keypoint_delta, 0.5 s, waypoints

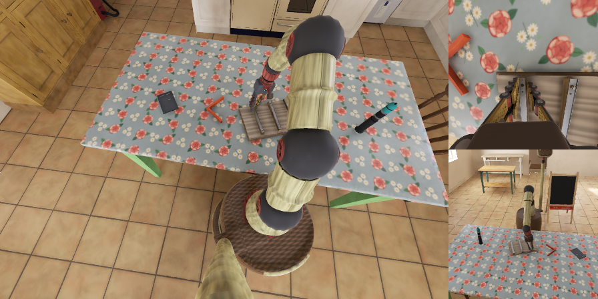R 174 817 638, -18 98 -4, 96 18 23, 19. Base. Camera 1623, 0 92 40, 100 0 0

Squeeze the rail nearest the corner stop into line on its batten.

R500501499486497499515502504 B500500500
